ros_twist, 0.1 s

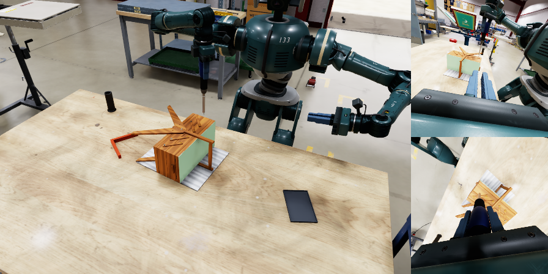R 389 -175 376, 0 1 -100, 69 72 0, 35. L 396 249 305, 0 -99 -13, -100 0 0, 9. Base. Camera 1315 269 860, -72 -34 -61, -43 90 1

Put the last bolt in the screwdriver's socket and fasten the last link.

right_twist: {linear: {x: -0.025, y: -0.133, z: -0.012}, angular: {x: 0.01, y: 0.00, z: 0.54}}
right_gripper: {position: 0.001}
left_twist: {linear: {x: 0.000, y: 0.000, z: 0.000}, angular: {x: 0.00, y: 0.00, z: 0.00}}
left_gripper: {position: 0.010}
cmd_vel: {linear: {x: 0.000, y: 0.000}, angular: {z: 0.00}}
